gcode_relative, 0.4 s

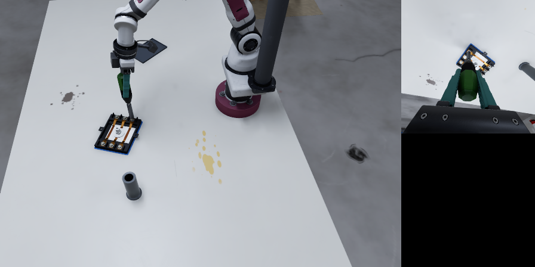R 399 49 928, 19 4 -98, -17 99 0, 34. Camera 275 837 1661, -10 -61 -78, -99 15 1

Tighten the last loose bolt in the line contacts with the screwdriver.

G91 G1 X0.2 Y0.2 Z-5.4 A0.0 B0.0 C0.0 S0.0
